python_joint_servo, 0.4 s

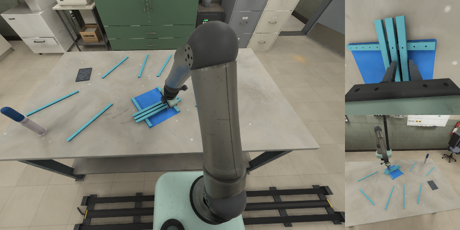R joints -18 31 -1 116 16 18 61, 530 173 33, 24 16 -96, -81 -51 -29, 30. Torso joints 430. Base. Camera 5 149 671, 57 -1 -82, -2 -100 0
arm.servo_j([-0.317, 0.541, -0.014, 2.018, 0.279, 0.313, 1.063])
arm.gripper.move(0.030)
torso.move(0.430)
base.move(0.000, 0.000, 0.000)

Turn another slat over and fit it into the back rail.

arm.servo_j([-0.322, 0.528, -0.019, 2.020, 0.277, 0.324, 1.067])
